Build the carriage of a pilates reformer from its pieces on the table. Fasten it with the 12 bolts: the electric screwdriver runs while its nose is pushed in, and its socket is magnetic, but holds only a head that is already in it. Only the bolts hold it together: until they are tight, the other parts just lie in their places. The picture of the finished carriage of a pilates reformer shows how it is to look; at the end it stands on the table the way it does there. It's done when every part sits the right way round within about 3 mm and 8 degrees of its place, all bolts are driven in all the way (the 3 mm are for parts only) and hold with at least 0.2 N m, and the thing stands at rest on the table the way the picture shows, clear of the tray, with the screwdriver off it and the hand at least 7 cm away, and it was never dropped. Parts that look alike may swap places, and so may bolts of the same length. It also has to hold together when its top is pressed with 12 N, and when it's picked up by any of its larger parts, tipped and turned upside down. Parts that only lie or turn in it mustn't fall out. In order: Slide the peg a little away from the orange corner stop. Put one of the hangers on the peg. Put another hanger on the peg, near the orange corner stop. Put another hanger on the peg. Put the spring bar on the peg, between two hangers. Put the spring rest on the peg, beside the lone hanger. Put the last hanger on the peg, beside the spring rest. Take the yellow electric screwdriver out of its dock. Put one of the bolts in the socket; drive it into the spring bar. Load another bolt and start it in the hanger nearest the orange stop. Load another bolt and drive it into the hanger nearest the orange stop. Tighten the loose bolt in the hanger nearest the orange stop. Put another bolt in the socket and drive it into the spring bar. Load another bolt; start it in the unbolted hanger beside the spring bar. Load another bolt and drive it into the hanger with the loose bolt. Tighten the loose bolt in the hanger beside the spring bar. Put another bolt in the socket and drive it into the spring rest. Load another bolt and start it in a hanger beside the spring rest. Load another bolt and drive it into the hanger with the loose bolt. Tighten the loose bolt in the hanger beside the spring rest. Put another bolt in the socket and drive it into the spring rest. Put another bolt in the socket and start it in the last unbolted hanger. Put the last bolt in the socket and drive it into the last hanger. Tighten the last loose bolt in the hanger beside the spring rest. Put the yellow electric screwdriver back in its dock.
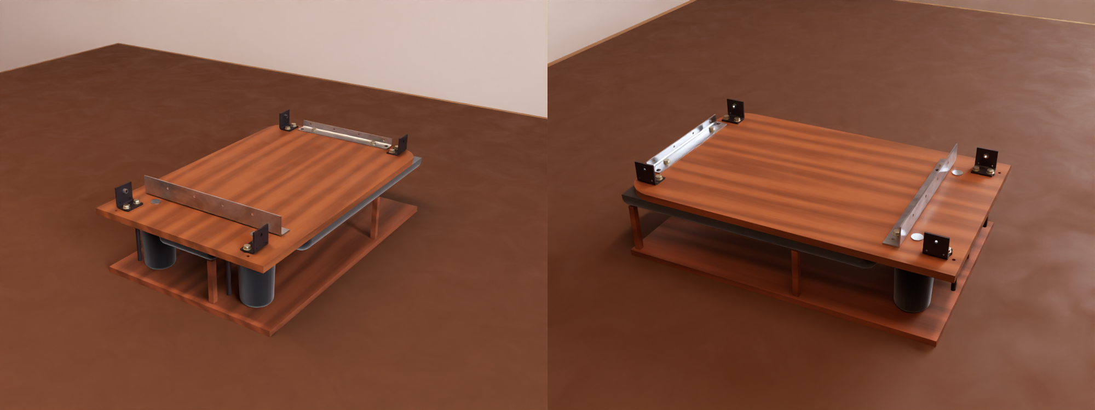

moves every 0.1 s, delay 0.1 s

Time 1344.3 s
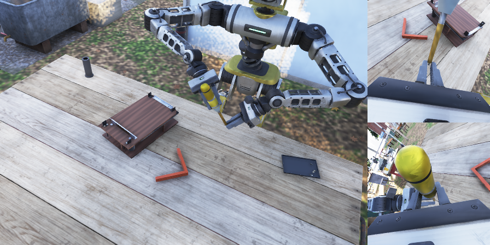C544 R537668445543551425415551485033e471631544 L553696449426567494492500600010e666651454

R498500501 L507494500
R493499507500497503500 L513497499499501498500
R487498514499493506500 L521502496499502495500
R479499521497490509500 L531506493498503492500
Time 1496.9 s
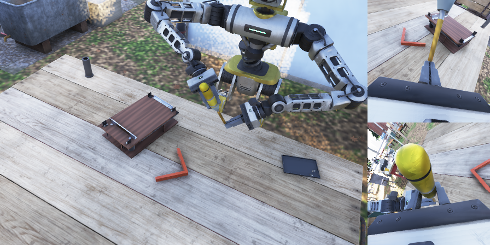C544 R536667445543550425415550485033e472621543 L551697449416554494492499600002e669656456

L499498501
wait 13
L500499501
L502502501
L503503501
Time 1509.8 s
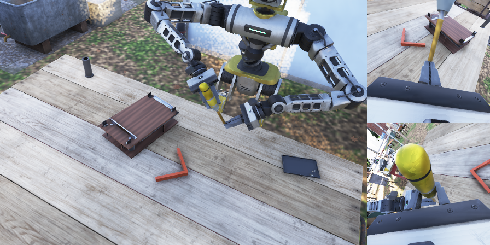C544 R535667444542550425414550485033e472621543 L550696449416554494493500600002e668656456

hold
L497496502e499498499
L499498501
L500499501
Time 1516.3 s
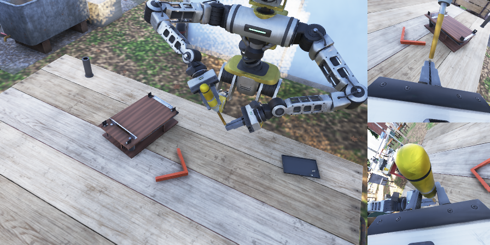C544 R536668445543551425415550485033e472622543 L552700449415552494493500600002e670657457

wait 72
L499499500
L498497501
L498496500
L499497500
L499498500
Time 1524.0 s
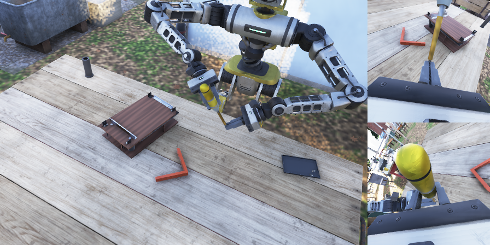C544 R536668445543551425415550485033e472622543 L551698449415552494493500600002e669656457

L499498500
L499498500
L499497500
L497496500
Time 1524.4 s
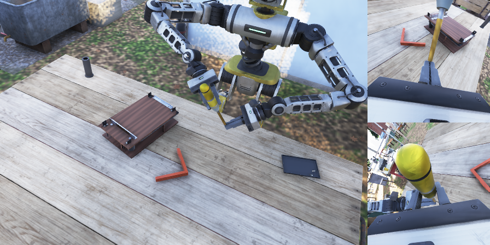C544 R536667445543551425415550485033e472621543 L551698449415552494493500600002e669656457

L496494500
L496493500
L495491500
L495491500
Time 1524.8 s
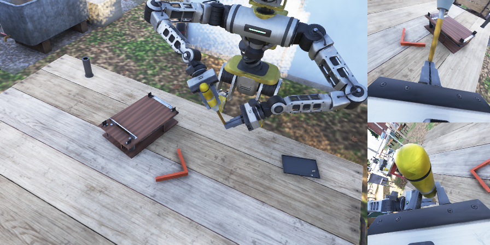C544 R536667445542550425414549485033e472621543 L550697449416553494493500600002e668656456

L495492501
hold
L495494501
L497496501
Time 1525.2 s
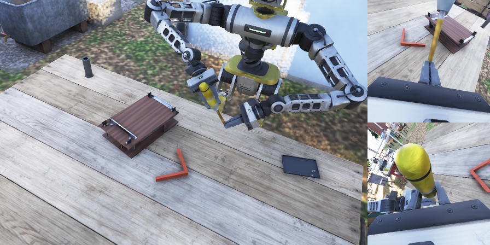C544 R535667445542551425414549485033e472621543 L550696449416554494493500600001e668656456

L499498501
L500500501
L500500501
L500499500
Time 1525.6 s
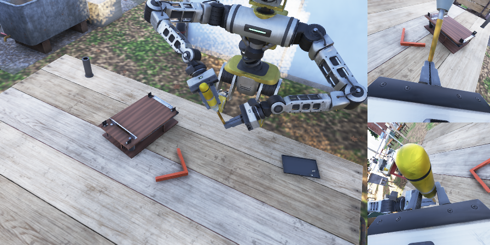C544 R536667445542551425414549485033e472621543 L550697449415553494493500600001e668656456

hold
hold
hold
hold
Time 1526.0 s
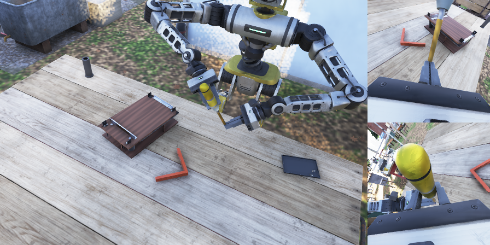C544 R536667445542551425414549485033e472621543 L551697449415553494493500600001e669656457

hold
hold
hold
hold
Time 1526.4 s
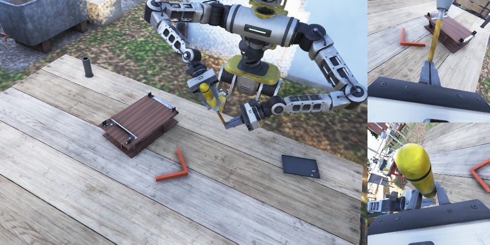C544 R536667445542551425414549485033e472621543 L551697449415553494493500600001e669656457

hold
hold
hold
hold
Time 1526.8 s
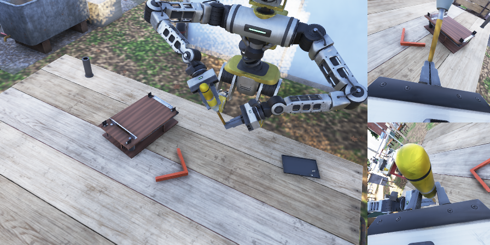C544 R536667445542551425414549485033e472621543 L551697449415553494493500600001e669656457

hold
hold
hold
hold
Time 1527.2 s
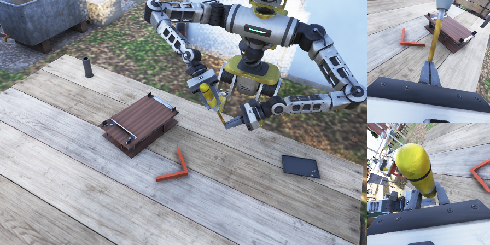C544 R536667445542551425414549485033e472621543 L551697449415553494493500600001e669656457

hold
hold
hold
hold
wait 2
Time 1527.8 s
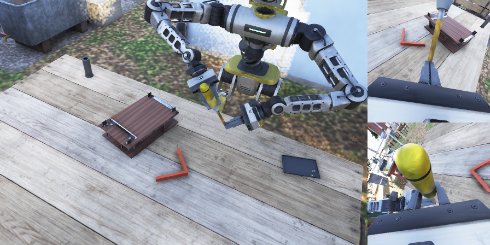C544 R536667445542551425414549485033e472621543 L551697449415553494493500600001e669656457

hold
hold
hold
hold
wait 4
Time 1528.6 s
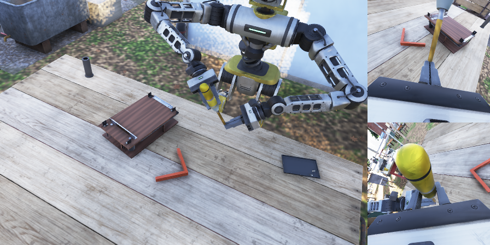C544 R536667445542551425414549485033e472621543 L551697449415553494493500600001e669656457

hold
hold
hold
hold
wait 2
